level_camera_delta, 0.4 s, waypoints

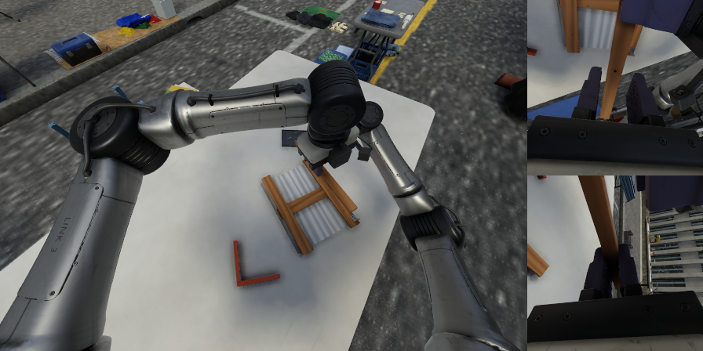R 115 383 282, -88 20 -44, -22 -98 0, 12. L 135 336 210, 22 98 0, 88 -20 43, 32. Base. Head 0 62. Camera 640, 0 88 47, 100 0 0

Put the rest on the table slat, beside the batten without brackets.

R500500500500500500488 L508532500499500500500 B500500500 E499500
